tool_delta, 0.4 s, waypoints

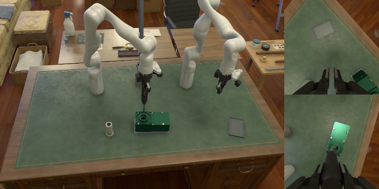R 42 1042 1072, 0 100 0, 29 0 -96, 36. L 481 1058 1098, 0 100 0, -61 0 -79, 10. Camera 1349, 2 71 70, 100 -2 0

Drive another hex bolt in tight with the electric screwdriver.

R560566501500500500464 L500500500
